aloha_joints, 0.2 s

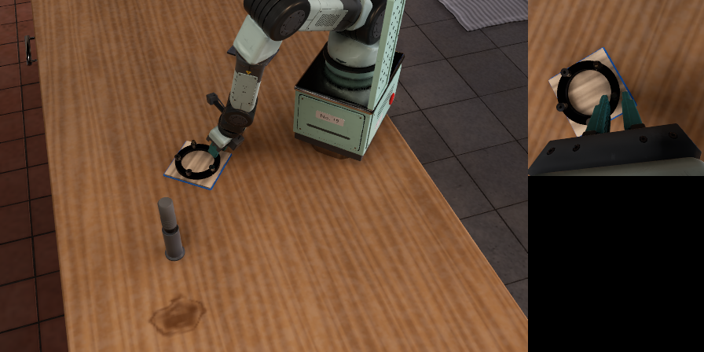R joints -79 56 -21 128 -131 10 33, 264 244 802, 40 -10 -91, -24 -97 0, 24. Camera -339 1163 1928, 30 -59 -75, -89 -45 0
[-1.372, 0.976, -0.362, 2.242, -2.293, 0.167, 0.568, 0.25]

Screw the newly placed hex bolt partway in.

[-1.155, 0.907, -0.263, 2.203, -2.364, 0.022, 0.531, 0.25]
